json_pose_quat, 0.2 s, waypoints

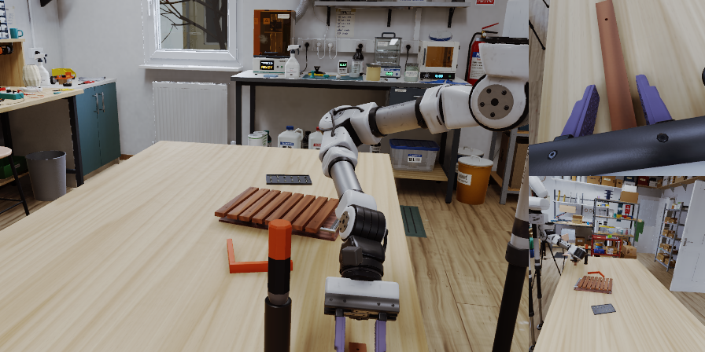R 487 328 25, -1 76 -64, 100 1 0, 44. Base. Camera 533 957 494, 15 -94 -29, -99 -16 1
{"arm": {"position": [0.487, 0.328, 0.025], "rotation": [0.300, -0.640, -0.642, -0.296], "gripper": 0.044}, "base": [0.000, 0.000, 0.000]}

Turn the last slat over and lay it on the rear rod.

{"arm": {"position": [0.487, 0.328, 0.021]}}
